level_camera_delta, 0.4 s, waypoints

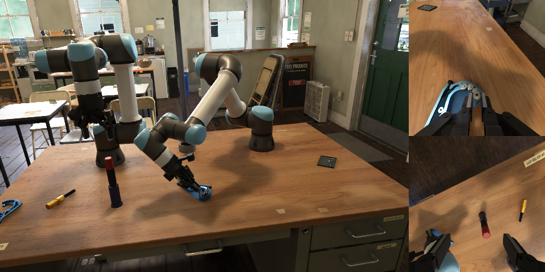R -374 329 876, 0 100 -1, -96 1 29, 85. L -66 592 969, 67 74 -6, -11 1 -99, 13. Camera 659, -2 37 93, 100 4 0

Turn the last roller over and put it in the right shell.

R500500500 L499510501501500500487
